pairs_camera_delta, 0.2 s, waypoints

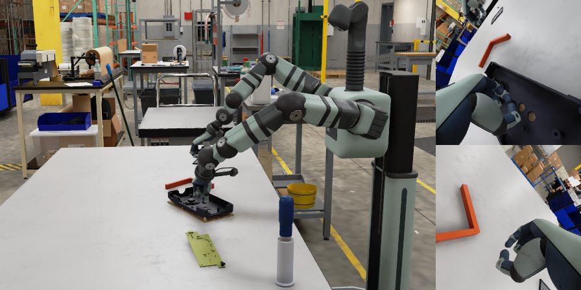R -70 57 2080, 1 98 22, -98 -4 20, 0, tips 14 30 90, 15 49 91, 6 37 62, -9 34 55. L -45 191 1728, 0 98 22, 31 21 -93, 0, tips 15 -32 91, 16 -47 91, 6 -38 55, -9 -36 48. Base. Camera 589, -1 -98 -22

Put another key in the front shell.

R: position x=+0 y=+0 z=+0 rotation rx=+0.1 ry=+0.0 rz=+0.0 grip=-1 thumb thumb_x=+0 thumb_y=+0 thumb_z=+0 index index_x=+0 index_y=+0 index_z=-1 middle middle_x=+0 middle_y=+0 middle_z=-1 ring ring_x=+0 ring_y=+0 ring_z=+0 | L: position x=+2 y=+6 z=+1 rotation rx=-0.1 ry=-0.2 rz=-0.1 thumb thumb_x=+1 thumb_y=-4 thumb_z=-2 index index_x=+1 index_y=+4 index_z=-2 middle middle_x=+0 middle_y=+0 middle_z=+0 ring ring_x=+0 ring_y=+0 ring_z=+0 | base forward=+0 left=+0 turn_left=+0.0
